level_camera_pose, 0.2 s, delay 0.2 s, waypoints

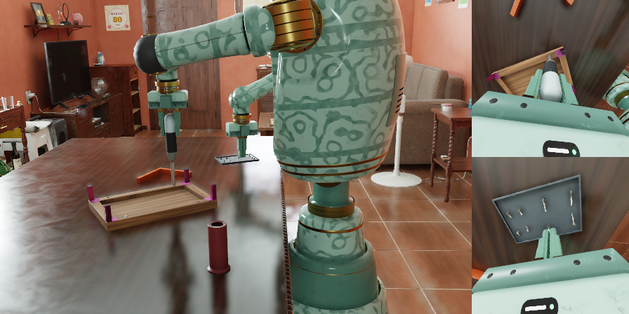R 11 452 1754, -1 100 0, 95 1 30, 2. L -203 290 1415, 0 100 1, 100 0 -7, 32. Base. Camera 483, -1 26 97, 100 3 0
R503613688499600500595501530002 L449572604500600501600500493032 B500500500

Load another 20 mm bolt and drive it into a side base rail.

R500609682492600502591507540000 L449574604500600502600500493022
